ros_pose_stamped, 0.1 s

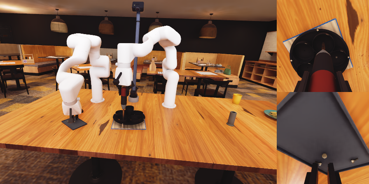R 457 -337 42, -43 -15 -89, 34 -94 -1, 14. L 440 -16 227, -1 0 -100, -29 -96 0, 37. Camera 1243 126 488, -95 -6 -30, -8 100 4
right_pose: {position: {x: 0.4566, y: -0.3374, z: 0.0422}, orientation: {x: 0.957, y: 0.170, z: -0.230, w: 0.037}}
right_gripper: {position: 0.0140}
left_pose: {position: {x: 0.4396, y: -0.0159, z: 0.2269}, orientation: {x: -0.989, y: 0.146, z: 0.005, w: 0.002}}
left_gripper: {position: 0.0367}

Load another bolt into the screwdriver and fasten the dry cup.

left_pose: {position: {x: 0.4386, y: -0.0149, z: 0.2212}, orientation: {x: -0.989, y: 0.146, z: 0.006, w: 0.003}}
left_gripper: {position: 0.0000}
